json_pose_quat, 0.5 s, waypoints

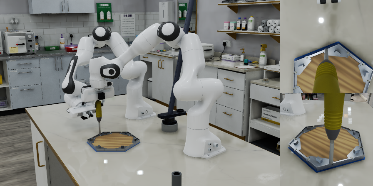R 434 -233 100, -20 94 -26, 98 21 0, 9. L 421 -109 196, 0 -3 -100, -99 -13 0, 34. Camera 1062 1658 707, -45 -86 -23, -89 46 -2
{"right": {"position": [0.434, -0.233, 0.100], "rotation": [0.473, -0.499, -0.618, -0.383], "gripper": 0.009}, "left": {"position": [0.421, -0.109, 0.196], "rotation": [0.012, 0.753, -0.658, 0.012], "gripper": 0.034}}

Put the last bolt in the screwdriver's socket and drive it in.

{"right": {"gripper": 0.010}, "left": {"position": [0.420, -0.109, 0.193], "rotation": [0.010, 0.751, -0.660, 0.014], "gripper": 0.027}}
